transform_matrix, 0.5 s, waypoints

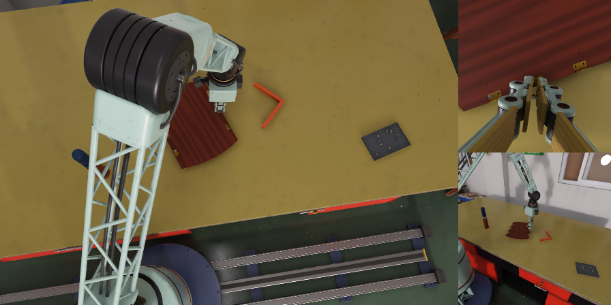R 646 -339 65, 4 7 -100, 99 -12 3, 6. Base. Camera 107 -308 1235, 30 -3 -95, -14 -99 -1
matrix: 0.116 0.992 0.039 0.646 0.990 -0.119 0.070 -0.339 0.074 0.031 -0.997 0.065; gripper: 0.006
base: 0.000 0.000 0.000

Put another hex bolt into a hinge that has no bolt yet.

matrix: 0.070 0.998 -0.004 0.660 0.997 -0.070 0.014 -0.312 0.014 -0.005 -1.000 0.049; gripper: 0.000
